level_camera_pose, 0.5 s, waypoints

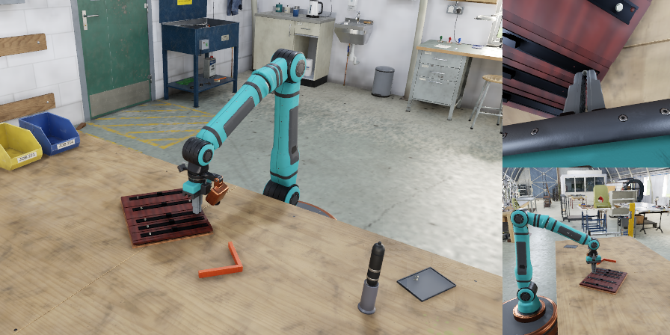R -154 820 1369, -2 100 2, 49 0 87, 5. Base. Camera 858, 2 43 90, 100 -5 0
R462705592498600502549500587005 B500500500

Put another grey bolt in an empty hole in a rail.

R462705594497600501489499599006
